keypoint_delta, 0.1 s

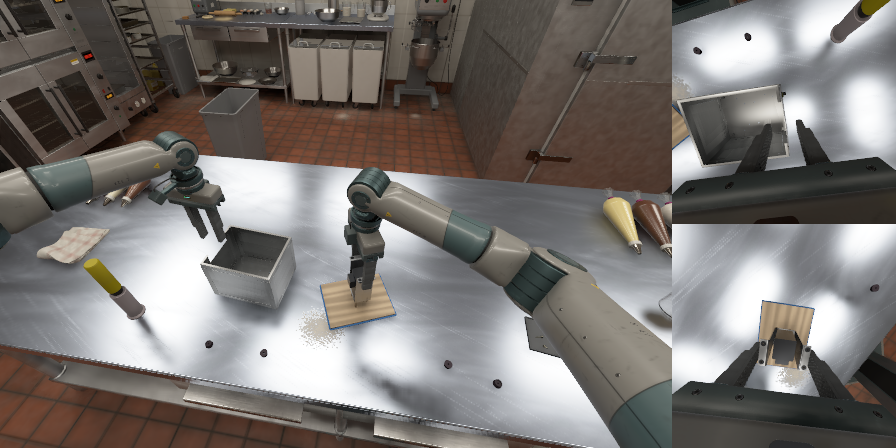R 66 602 456, 0 100 0, 23 0 -97, 82. L -342 575 556, 0 100 0, -97 0 26, 44. Camera 752, 0 69 72, 100 0 0

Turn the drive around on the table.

R500503499514500492487500509 L500500499
